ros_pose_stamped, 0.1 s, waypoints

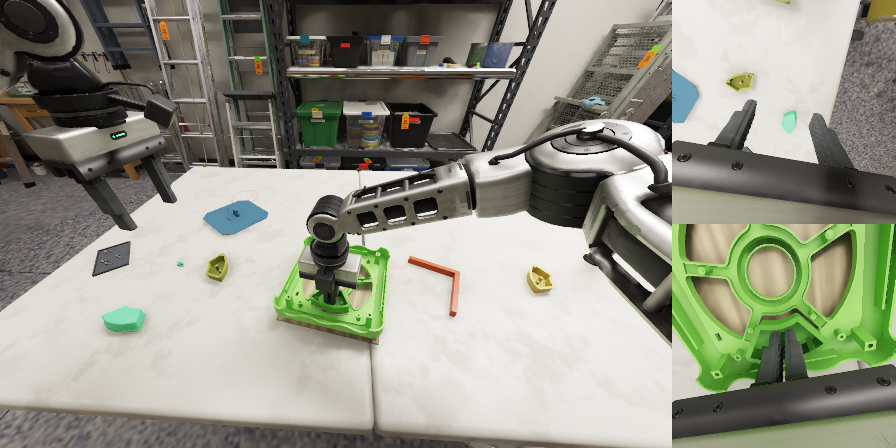R 411 32 59, -1 1 -100, -19 -98 0, 5. L 390 301 295, 0 0 -100, -98 17 0, 62. Base. Head 3 38. Camera 126 5 481, 79 4 -61, 5 -100 0
right_pose: {position: {x: 0.4107, y: 0.0317, z: 0.0595}, orientation: {x: -0.995, y: 0.097, z: 0.004, w: 0.002}}
right_gripper: {position: 0.0048}
left_pose: {position: {x: 0.3903, y: 0.3007, z: 0.2947}, orientation: {x: 0.643, y: -0.766, z: -0.002, w: 0.001}}
left_gripper: {position: 0.0619}
base: {forward: 0.0000, left: 0.0000, turn_left: 0.000}
head: {pan: 0.054, tilt: 0.662}

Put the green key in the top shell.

right_pose: {position: {x: 0.4116, y: 0.0319, z: 0.0566}, orientation: {x: -0.996, y: 0.092, z: 0.004, w: 0.003}}
right_gripper: {position: 0.0002}
left_pose: {position: {x: 0.3902, y: 0.3006, z: 0.2942}, orientation: {x: 0.644, y: -0.765, z: 0.002, w: 0.004}}
head: {pan: 0.065, tilt: 0.661}
